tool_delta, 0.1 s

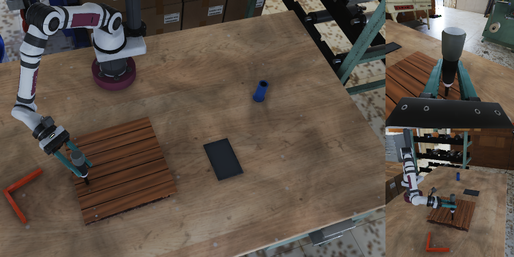R -237 1041 489, 74 30 -60, -63 1 -78, 29. Camera 1210, 7 85 52, 100 -8 0

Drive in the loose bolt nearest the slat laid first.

R498500501500500500471
